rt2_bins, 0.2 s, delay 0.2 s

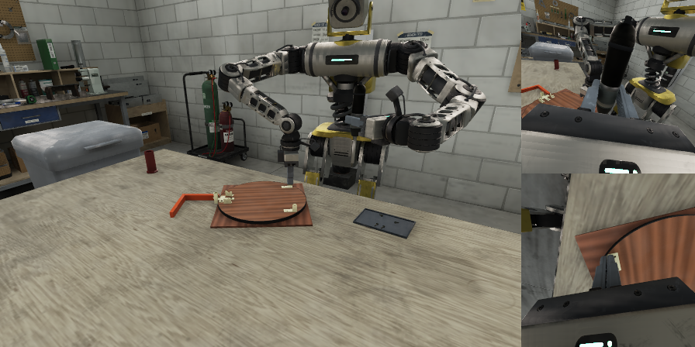R 343 -96 40, -1 -1 -100, 88 47 -1, 0. L 439 139 298, -56 -83 0, -83 56 -3, 30. Base. Camera 1280 328 481, -80 -47 -37, -49 87 -4

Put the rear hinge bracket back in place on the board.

0 128 128 128 128 128 128 221 128 128 128 128 128 128 207 128 128 128
